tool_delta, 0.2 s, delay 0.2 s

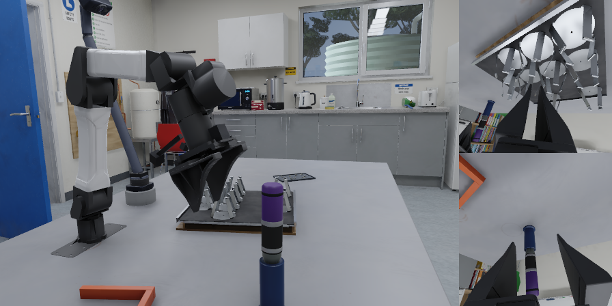R -51 187 604, 36 91 -20, 48 1 88, 68. L -63 223 1020, 27 89 -37, 80 1 60, 14. Camera 344, 0 16 99, 100 3 0

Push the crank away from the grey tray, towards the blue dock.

R432475532505486511500 L492587502489519465486
